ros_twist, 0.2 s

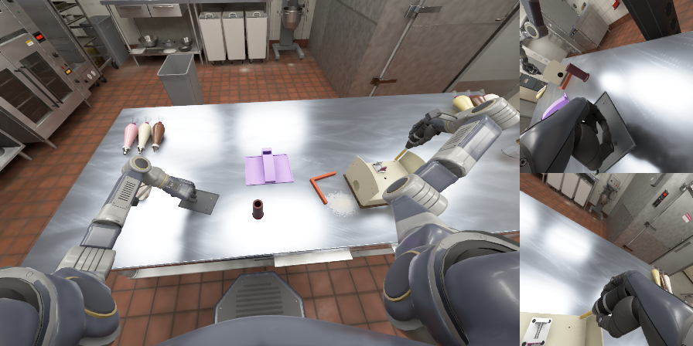R 565 -645 208, 7 -1 -100, 94 -33 7, 27, tips 14 27 124, 23 68 125, 7 69 125, -10 43 56, -22 42 51. L 473 261 12, 17 -9 -98, 39 92 -2, 0, tips 18 -40 106, 19 -52 108, 6 -44 65, -10 -42 57, -21 -41 52. Base. Camera 108 -7 674, 59 -4 -80, -7 -100 0

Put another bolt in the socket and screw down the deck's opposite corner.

right_twist: {linear: {x: 0.000, y: 0.000, z: 0.000}, angular: {x: 0.00, y: 0.00, z: 0.00}}
right_gripper: {position: 0.012}
right_thumb: {thumb_x: 0.001, thumb_y: 0.000, thumb_z: -0.005}
right_index: {index_x: 0.000, index_y: 0.000, index_z: 0.000}
right_middle: {middle_x: 0.000, middle_y: 0.000, middle_z: 0.000}
right_ring: {ring_x: 0.000, ring_y: 0.000, ring_z: 0.000}
right_little: {little_x: 0.000, little_y: 0.000, little_z: 0.000}
left_twist: {linear: {x: 0.003, y: -0.004, z: 0.001}, angular: {x: -0.04, y: 0.00, z: -1.57}}
left_gripper: {position: 0.000}
left_thumb: {thumb_x: 0.000, thumb_y: 0.000, thumb_z: 0.000}
left_index: {index_x: 0.000, index_y: 0.000, index_z: 0.000}
left_middle: {middle_x: 0.000, middle_y: 0.000, middle_z: 0.000}
left_ring: {ring_x: 0.000, ring_y: 0.000, ring_z: 0.000}
left_little: {little_x: 0.000, little_y: 0.000, little_z: 0.000}
cmd_vel: {linear: {x: 0.000, y: 0.000}, angular: {z: 0.00}}
